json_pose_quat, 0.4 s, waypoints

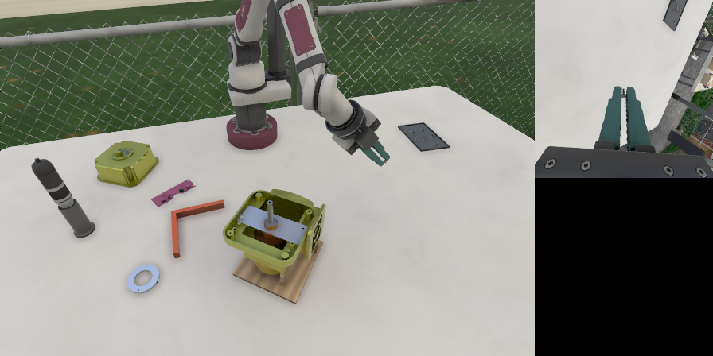R 409 219 158, -7 66 -75, -17 73 66, 6. Camera 866 -125 561, -74 15 -65, 22 97 -4
{"arm": {"position": [0.409, 0.219, 0.158], "rotation": [0.002, 0.092, -0.930, -0.357], "gripper": 0.006}}

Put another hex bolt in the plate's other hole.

{"arm": {"position": [0.479, 0.112, 0.182], "rotation": [-0.111, 0.238, -0.938, -0.227], "gripper": 0.000}}
